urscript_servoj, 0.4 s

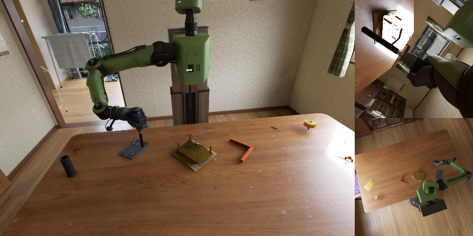R joints -29 84 109 52 -29, 433 -253 1031, 84 54 -6, -54 84 -4, 0, tips 35 65 102, 20 37 69, 5 36 68, -10 33 62. Torso joints 697. Base. Camera 1090 -133 1440, -86 3 -51, 7 100 -6
servoj([-0.5069, 1.4595, 1.8988, 0.9029, -0.5137])
rq_move(255)
set_thumb([0.035, 0.065, 0.102])
set_index([0.020, 0.037, 0.069])
set_middle([0.005, 0.036, 0.068])
set_ring([-0.010, 0.033, 0.062])
set_torso([0.697])
set_base([0.000, 0.000, 0.0000])

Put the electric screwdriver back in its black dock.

servoj([-0.5111, 1.4499, 1.8784, 0.9151, -0.5112])
set_thumb([0.034, 0.069, 0.099])
set_index([0.021, 0.045, 0.056])
set_middle([0.005, 0.043, 0.059])
set_ring([-0.010, 0.044, 0.053])
set_base([-0.001, 0.000, 0.0000])
